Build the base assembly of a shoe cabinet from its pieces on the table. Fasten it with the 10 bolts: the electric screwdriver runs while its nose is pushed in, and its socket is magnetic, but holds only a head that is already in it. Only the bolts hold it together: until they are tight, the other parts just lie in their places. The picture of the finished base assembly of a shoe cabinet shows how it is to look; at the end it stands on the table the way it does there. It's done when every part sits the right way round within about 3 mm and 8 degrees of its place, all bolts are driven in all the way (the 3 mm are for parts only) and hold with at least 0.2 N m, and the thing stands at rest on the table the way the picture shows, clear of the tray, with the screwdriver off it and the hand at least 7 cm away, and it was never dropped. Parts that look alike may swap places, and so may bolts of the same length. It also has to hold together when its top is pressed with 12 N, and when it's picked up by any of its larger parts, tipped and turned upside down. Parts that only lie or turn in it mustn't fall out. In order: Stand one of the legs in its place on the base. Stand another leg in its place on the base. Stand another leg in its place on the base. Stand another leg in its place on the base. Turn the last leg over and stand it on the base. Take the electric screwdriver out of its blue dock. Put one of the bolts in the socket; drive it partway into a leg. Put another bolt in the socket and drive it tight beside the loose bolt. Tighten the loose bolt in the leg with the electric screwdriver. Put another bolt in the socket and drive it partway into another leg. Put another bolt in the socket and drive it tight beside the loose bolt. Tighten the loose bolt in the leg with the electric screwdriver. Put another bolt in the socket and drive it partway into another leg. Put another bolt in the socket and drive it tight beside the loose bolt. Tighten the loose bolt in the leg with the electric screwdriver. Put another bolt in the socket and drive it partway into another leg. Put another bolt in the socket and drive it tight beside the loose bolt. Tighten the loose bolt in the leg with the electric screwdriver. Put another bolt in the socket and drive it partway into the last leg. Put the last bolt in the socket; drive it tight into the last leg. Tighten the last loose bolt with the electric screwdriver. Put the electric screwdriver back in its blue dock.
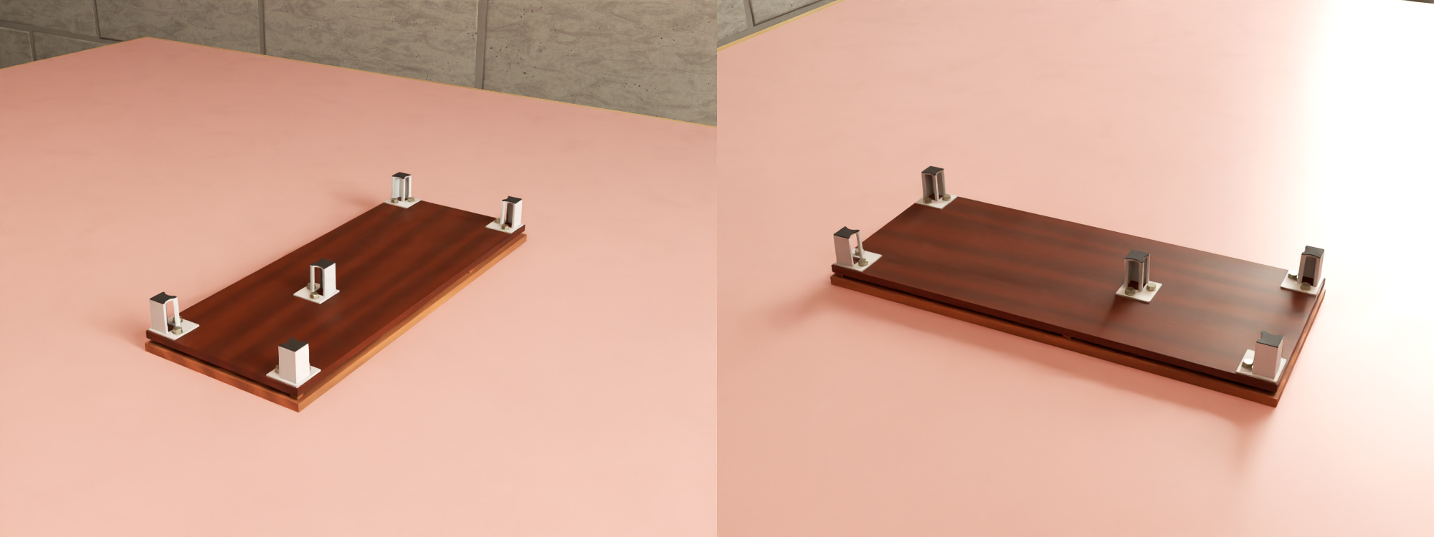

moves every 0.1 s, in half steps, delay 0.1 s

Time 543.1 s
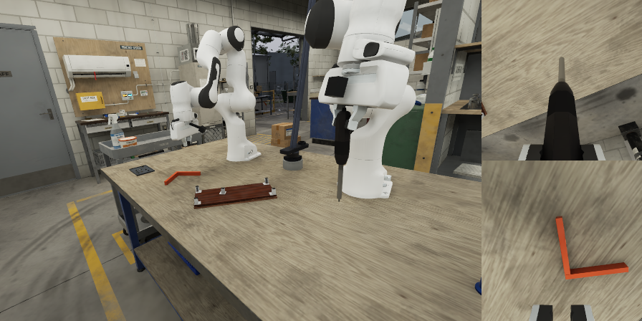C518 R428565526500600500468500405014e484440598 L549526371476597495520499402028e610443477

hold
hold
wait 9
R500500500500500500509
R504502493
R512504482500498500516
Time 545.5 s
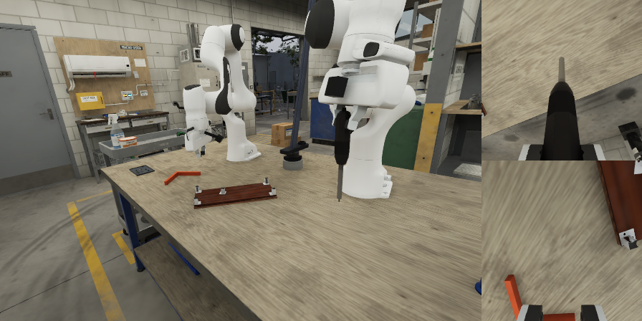C518 R453572489500600500476500403030e481442567 L549526371477597494520499402028e610443478

R561518406500492500500
R561518409498494499500
R556520417498494499500
R548524429
R534528444497496501500
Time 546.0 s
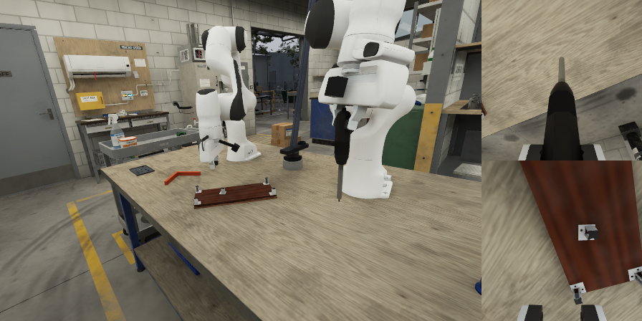C518 R468576468500600501481501402030e483447552 L549526371477597494520499402028e610443478

R526530457497496501500
R513528473
R505522489
R499512497
hold
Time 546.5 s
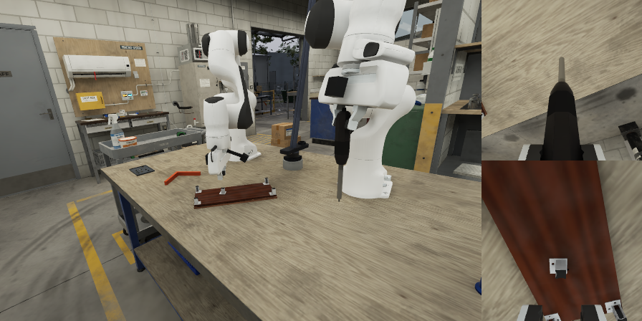C518 R474584458500600500483500401030e484453542 L549526371476597495520499402028e610443477

hold
hold
hold
R500500500
hold
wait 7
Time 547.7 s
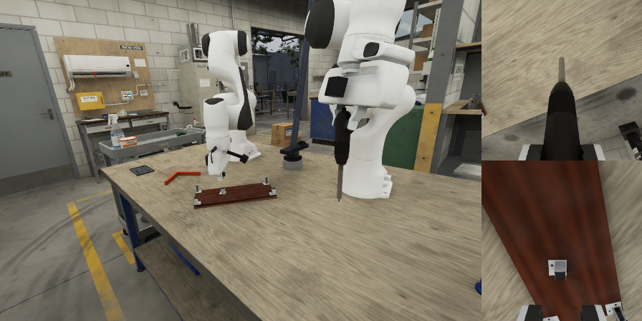C518 R474584458500600500483500401030e484453542 L549526371476597495520499402028e610443477

hold
hold
hold
hold
hold
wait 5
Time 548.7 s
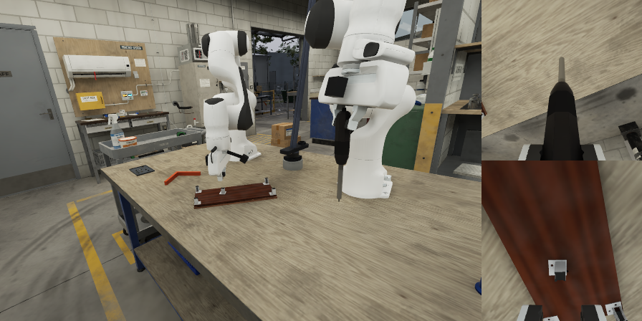C518 R474584458500600500483500401030e484453542 L549526371476597495520499402028e610443477

hold
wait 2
R500506500
R500514500
R499522502
R499530502500498500500
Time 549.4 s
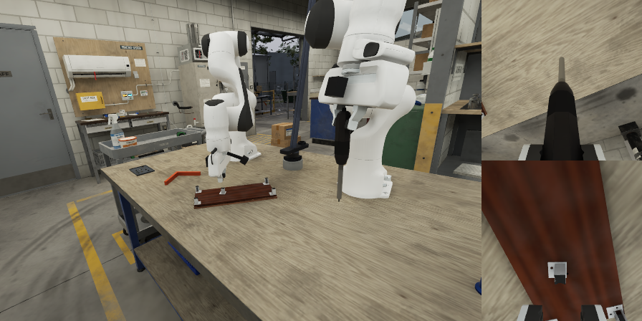C518 R474586458500600500483500401030e484454541 L549526371476597495520499402028e610443477

R501538503
R501542503
R501536503
R499526502
R500516500
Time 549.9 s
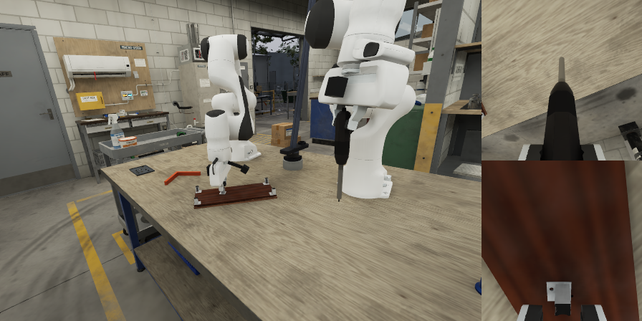C518 R474595459500600500484500401030e483459534 L549526371476597495520499402028e610443477

R500512500
hold
hold
R500500500
hold
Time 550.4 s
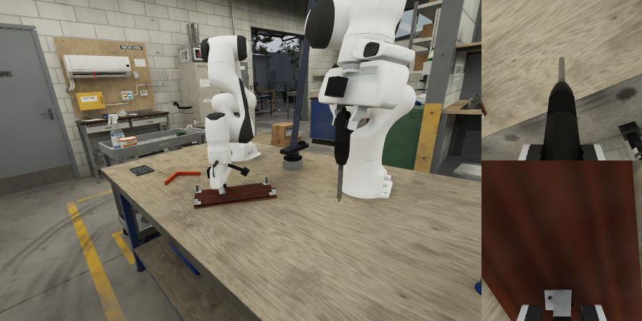C518 R474597458500600500484500401030e483460533 L549526371476597495520499402028e610443477

hold
hold
hold
hold
hold
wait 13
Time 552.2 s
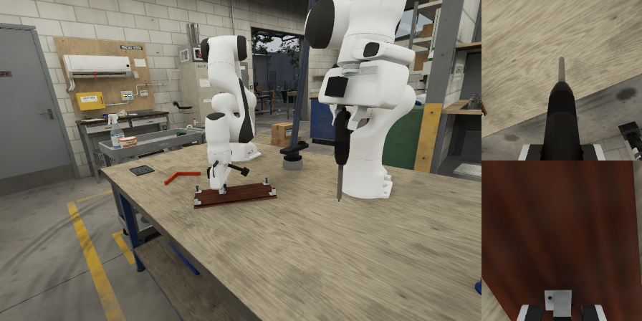C518 R474597459500600500484500401030e483460533 L549526371476597495520499402028e610443477

hold
hold
hold
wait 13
R500500500500500500495
hold
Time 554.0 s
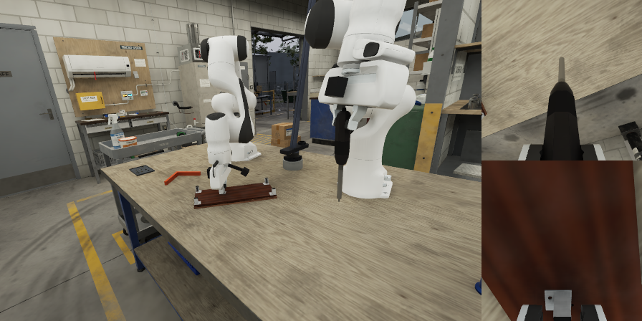C518 R474597458500600500484500401030e483460533 L549526371476597495520499402028e610443477

R500500500500500500495
R500500500500500500495
hold
R500500500500500500495
hold
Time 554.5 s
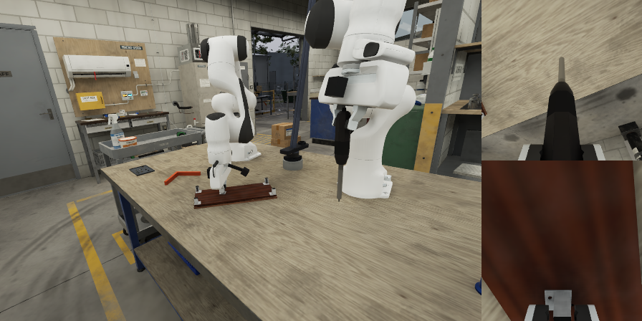C518 R474597458500600500484500401015e483460533 L549526371476597495520499402028e610443477

R500500500500500500495
hold
R500500500500500500496
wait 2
R500498500
R500492500
R501482498500498500500
R501470498500490500500
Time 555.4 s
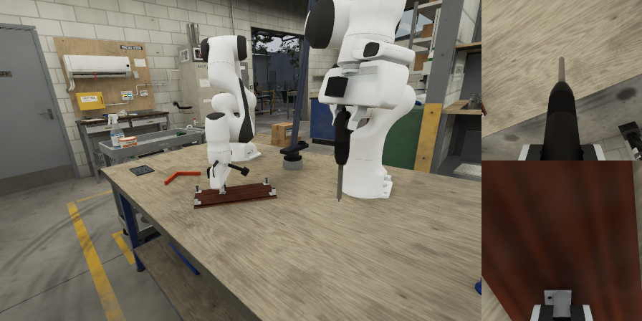C518 R474596459500600500484500401012e483459534 L549526371476597495520499402028e610443477

R499462497500482500500
R496464495500476500500
R497474493500472500500
R497490493500472500500
R497502493501476498500
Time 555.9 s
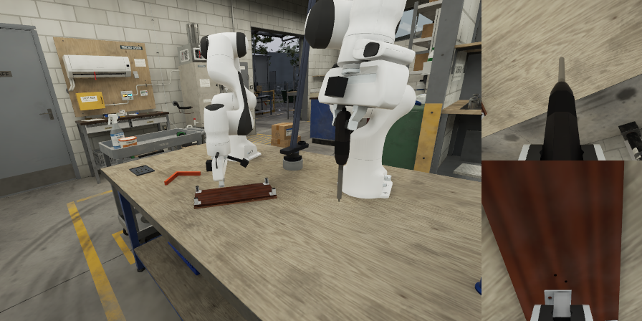C518 R474588457500600499504499400012e482456539 L549526371476597495520499402028e610443477

R496510495501486498500
R498512499
hold
hold
hold
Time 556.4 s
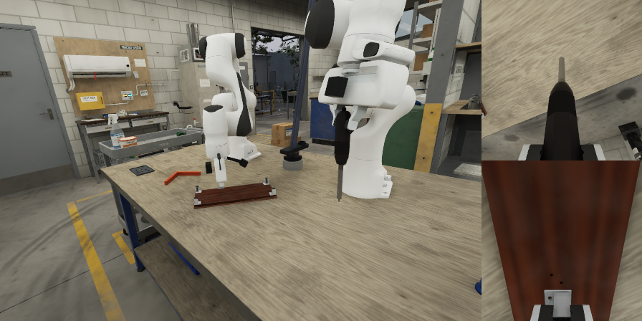C518 R473590457501600500513500401012e481457537 L549526371476597495520499402028e610443477

hold
R500500500500498500500
hold
hold
hold
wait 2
